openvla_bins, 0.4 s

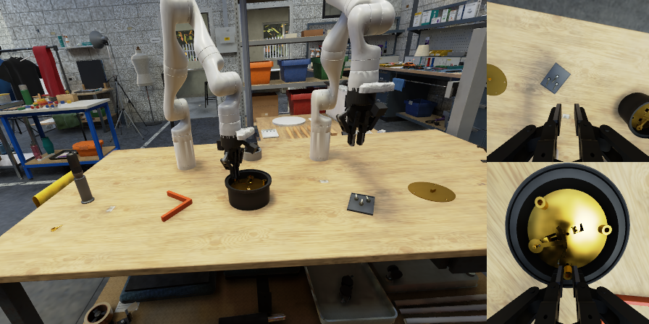R -32 34 919, 8 92 39, -49 38 -79, 14. L 338 -75 749, 6 92 39, -98 13 -13, 20. Camera 501, -7 -92 -40

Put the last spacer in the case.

129 137 132 128 127 129 0 128 128 128 128 128 128 59
